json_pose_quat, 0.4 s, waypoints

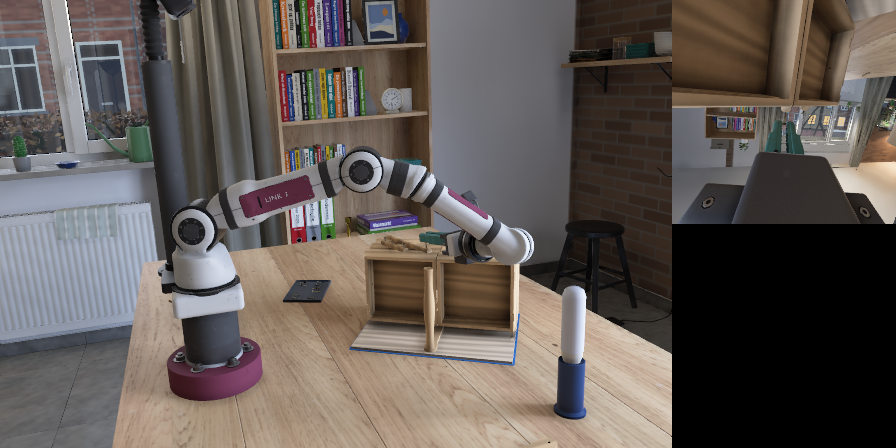R 450 48 202, -20 97 -14, -98 -21 -4, 6. Camera -18 -1036 523, 24 94 -23, 96 -26 -6
{"arm": {"position": [0.450, 0.048, 0.202], "rotation": [0.423, -0.596, 0.465, 0.500], "gripper": 0.006}}

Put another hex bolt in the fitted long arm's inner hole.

{"arm": {"position": [0.450, 0.050, 0.200], "rotation": [0.421, -0.597, 0.466, 0.498], "gripper": 0.000}}
